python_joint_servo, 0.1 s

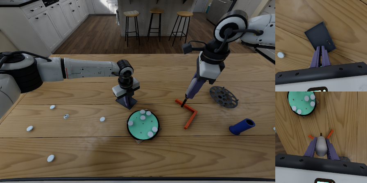R joints 110 50 -108 107 -78 84 -16, 442 -233 187, 0 0 -100, 94 -34 0, 33. L joints 85 15 -107 79 -92 71 100, 494 55 15, 1 0 -100, 57 -82 0, 6. Torso joints 339. Base. Head 0 50. Camera 147 0 543, 64 0 -77, 0 -100 0
right.servo_j([1.924, 0.870, -1.883, 1.870, -1.365, 1.470, -0.275])
right.gripper.move(0.033)
left.servo_j([1.486, 0.258, -1.870, 1.371, -1.597, 1.240, 1.738])
left.gripper.move(0.006)
torso.move(0.339)
base.move(0.000, 0.000, 0.000)
head.move(-0.001, 0.873)

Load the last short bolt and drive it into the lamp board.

right.servo_j([1.926, 0.870, -1.882, 1.870, -1.365, 1.472, -0.274])
right.gripper.move(0.000)
left.servo_j([1.494, 0.259, -1.864, 1.366, -1.590, 1.248, 1.728])
left.gripper.move(0.003)
